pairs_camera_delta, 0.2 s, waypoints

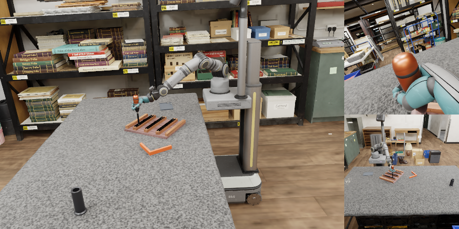R -238 -38 1766, -45 72 -54, -84 -13 53, 0, tips 12 33 102, 17 39 103, 3 35 101. Base. Camera 743, -6 -93 -36

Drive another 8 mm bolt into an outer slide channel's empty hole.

position x=+1 y=-1 z=+0 rotation rx=+0.1 ry=+0.0 rz=-0.1 thumb thumb_x=+6 thumb_y=+19 thumb_z=-8 index index_x=-2 index_y=-17 index_z=-10 middle middle_x=+0 middle_y=-1 middle_z=-1 | base forward=+0 left=+0 turn_left=+0.0
